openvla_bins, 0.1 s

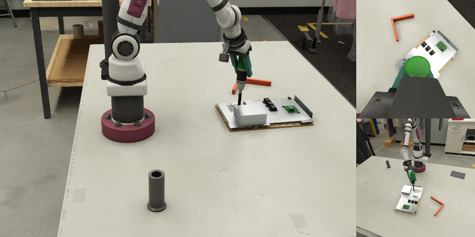R 216 -155 1544, 28 58 76, 80 29 -52, 33. Camera 1496, 2 -88 -47

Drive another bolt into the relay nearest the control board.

128 128 128 128 128 128 76
